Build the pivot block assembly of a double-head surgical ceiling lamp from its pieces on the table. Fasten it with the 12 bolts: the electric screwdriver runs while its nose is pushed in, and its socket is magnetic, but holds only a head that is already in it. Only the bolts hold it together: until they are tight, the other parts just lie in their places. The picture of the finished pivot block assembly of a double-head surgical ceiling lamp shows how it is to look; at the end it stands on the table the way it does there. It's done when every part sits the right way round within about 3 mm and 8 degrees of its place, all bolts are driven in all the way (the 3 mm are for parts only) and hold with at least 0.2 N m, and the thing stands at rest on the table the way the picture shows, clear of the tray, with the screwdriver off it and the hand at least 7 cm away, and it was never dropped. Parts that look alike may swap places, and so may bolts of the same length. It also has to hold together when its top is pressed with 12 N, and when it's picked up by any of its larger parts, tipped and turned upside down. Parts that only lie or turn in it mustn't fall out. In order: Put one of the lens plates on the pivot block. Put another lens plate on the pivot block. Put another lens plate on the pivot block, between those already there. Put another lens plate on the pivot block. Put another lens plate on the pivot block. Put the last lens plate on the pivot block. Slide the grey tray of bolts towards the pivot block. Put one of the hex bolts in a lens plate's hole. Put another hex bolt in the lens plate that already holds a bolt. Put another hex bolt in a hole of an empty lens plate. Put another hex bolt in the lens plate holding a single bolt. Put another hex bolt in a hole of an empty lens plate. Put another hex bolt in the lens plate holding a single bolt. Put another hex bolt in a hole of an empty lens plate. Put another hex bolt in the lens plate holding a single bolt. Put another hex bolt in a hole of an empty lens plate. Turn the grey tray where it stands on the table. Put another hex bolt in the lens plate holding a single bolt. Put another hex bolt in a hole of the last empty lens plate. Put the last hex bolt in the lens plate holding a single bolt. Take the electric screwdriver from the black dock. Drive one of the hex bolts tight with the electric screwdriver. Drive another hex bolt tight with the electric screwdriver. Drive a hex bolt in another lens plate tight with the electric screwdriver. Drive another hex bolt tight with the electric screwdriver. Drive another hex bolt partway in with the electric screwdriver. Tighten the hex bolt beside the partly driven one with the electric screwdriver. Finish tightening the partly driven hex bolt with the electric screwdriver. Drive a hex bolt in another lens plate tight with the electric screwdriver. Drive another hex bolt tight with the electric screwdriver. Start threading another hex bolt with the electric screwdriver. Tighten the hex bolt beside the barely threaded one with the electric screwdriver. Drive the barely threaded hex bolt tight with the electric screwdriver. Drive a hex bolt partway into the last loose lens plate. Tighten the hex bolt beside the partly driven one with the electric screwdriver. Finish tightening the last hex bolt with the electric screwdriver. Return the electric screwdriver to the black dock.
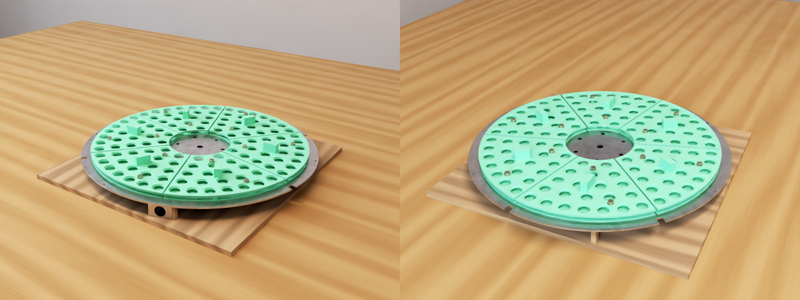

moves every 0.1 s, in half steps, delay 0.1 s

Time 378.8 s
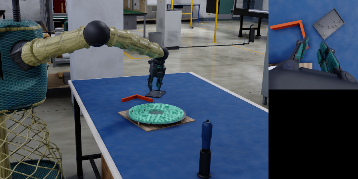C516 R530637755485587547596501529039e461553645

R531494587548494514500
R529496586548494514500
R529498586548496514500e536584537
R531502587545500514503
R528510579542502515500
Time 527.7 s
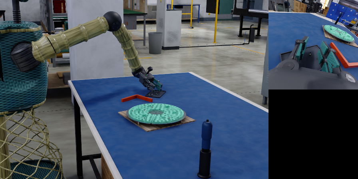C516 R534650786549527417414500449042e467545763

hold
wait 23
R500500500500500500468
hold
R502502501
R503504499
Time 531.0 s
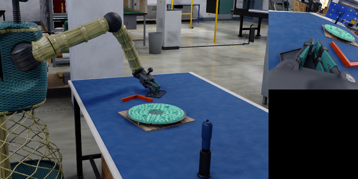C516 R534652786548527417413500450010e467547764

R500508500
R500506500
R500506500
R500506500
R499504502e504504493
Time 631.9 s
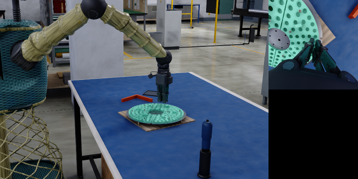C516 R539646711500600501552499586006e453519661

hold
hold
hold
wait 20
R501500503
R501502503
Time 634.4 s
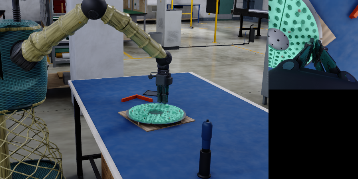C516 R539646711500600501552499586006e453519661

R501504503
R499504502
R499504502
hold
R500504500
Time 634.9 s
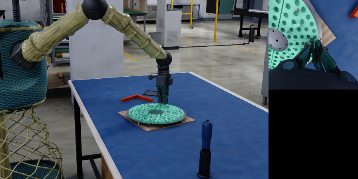C516 R539647712500600501552499586006e454520662

R498504499
R498504499
R499502502
R499502502
R499504502
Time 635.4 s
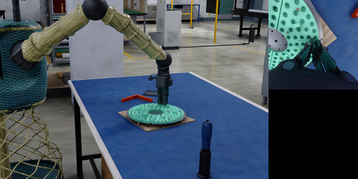C516 R539648712500600501552499586006e454520662

hold
hold
hold
hold
hold
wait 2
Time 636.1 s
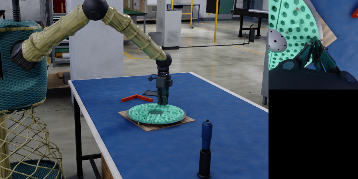C516 R539649712500600501552499586006e455521662

hold
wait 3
R500500500500500500507
hold
hold
R499498502
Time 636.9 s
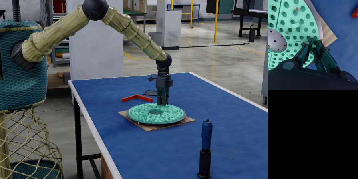C516 R539649712500600501552499586014e455521662

hold
R499496502
R500492500
R500486500
R499480502500500500513
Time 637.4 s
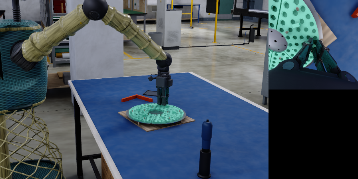C516 R539648712500600501552499586013e454520662

R497476501
R498476499500500500512e491494492
R500480500
R500482500
R499486502
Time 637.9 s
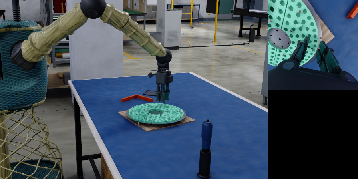C516 R539643711500600501552499586034e452518661

R499492502
R499496502
hold
hold
hold
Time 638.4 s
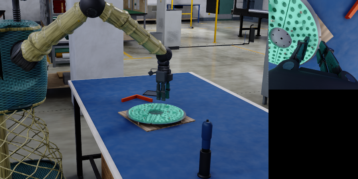C516 R539641712500600501552499586034e451517661

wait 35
R500496500
hold
R499496502500498500500
R498496503500494500500
R497494505500486500500
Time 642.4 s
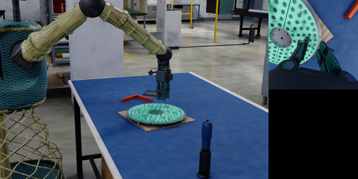C516 R539640712500600501551499586034e451517660

R496494507500478500500
R497494510498470499500e501510487
R496496511498460499500
R495498513500450500504
R495500516500444500500
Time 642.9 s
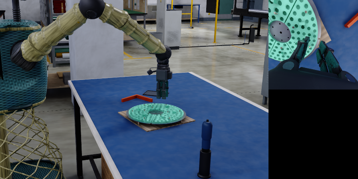C516 R538639714501600500525500597034e451520657

R497500517500440500500e506522482
R500498516500438500500
R500498516500438500505
R502500517500438500505e507524488
R503500518500436500496
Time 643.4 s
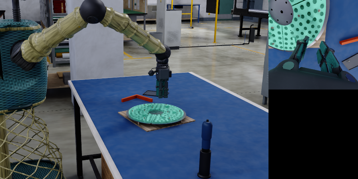C516 R538639718500600500468500595039e453525654

R506500517500436500500
R508500518499438502500
R508498523497438505507e517520510
R508496523493438505500
R509498524490438506500
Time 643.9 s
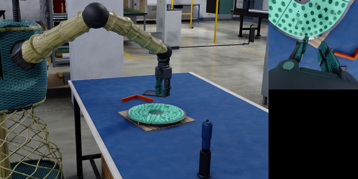C516 R540639723498600498420499560036e457530656

R509496528487440506500e524506539
R511496529484440504500
R511496529482440503500
R510494531478440501504e519490555
R508492535478442499500
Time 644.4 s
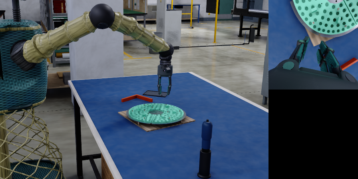C516 R543639730498598483400500507036e463530669

R508494535479442497500
R508496535478442494500e506484545
R506496538479440492500
R504496537480440491500
R502494536482440487503e495476525
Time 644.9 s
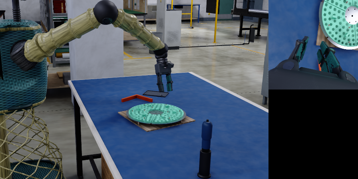C516 R545638740517593467412500453040e465525681

R500496537483442486500
R498496536486442485496e490480510
R497496537487442483500
R497496537489442480500e488482497
R495496541489446475500
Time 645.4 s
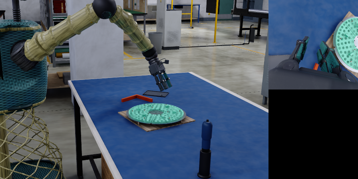C516 R545637750548583472450500414039e462519684

R491498543489454471500e495488509
R489500551490462464500
R488500557491470460500e511504537
R487504559493478457503
R487510559494488455500
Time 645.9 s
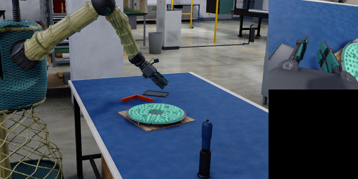C516 R542636763578561487484499401039e464518692

R487518555495494456500e536540578
R488526549497498461500
R491530536499500469500
R494532527499500478500
R495532516499500486500e520540537
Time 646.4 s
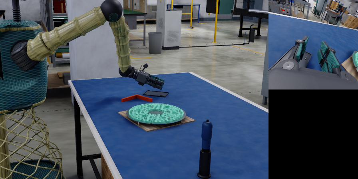C516 R539642775594531490489500401042e472529712

R497532505
R500526500
R500516500
R499510502
R500506500
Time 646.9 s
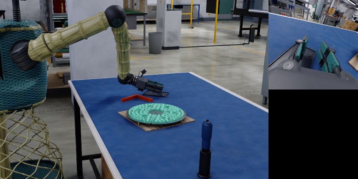C516 R539649777596527490489500401042e474535715

hold
R500500500
hold
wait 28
R497500501500500500470
hold
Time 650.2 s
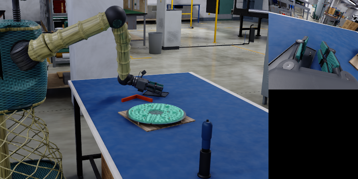C516 R539650777596527490489500401040e474535715

R499502502
R499504502
hold
R497502501
R497504501
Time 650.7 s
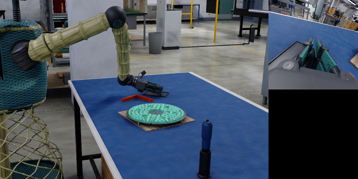C516 R538651777596527490489500401012e474535716

R497506501
R500506500
R500506500e505510499
R500506500
R500506500
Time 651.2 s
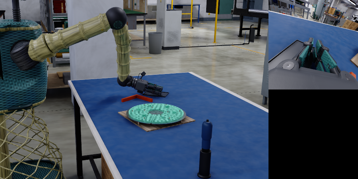C516 R538652777596527490489500401012e475537716

hold
R500498500
hold
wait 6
R499500502
R500500504
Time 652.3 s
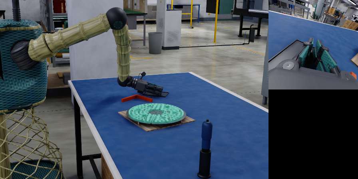C516 R539652777596527490489500401012e475537716

R499500506
R499500506
R501500505
R501502505
R500502507
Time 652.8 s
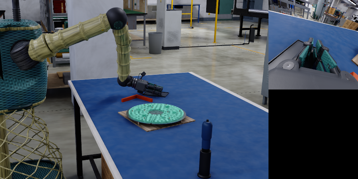C516 R539653779596527490489500401012e475537718

R499502506
R500500504
hold
hold
R499494502
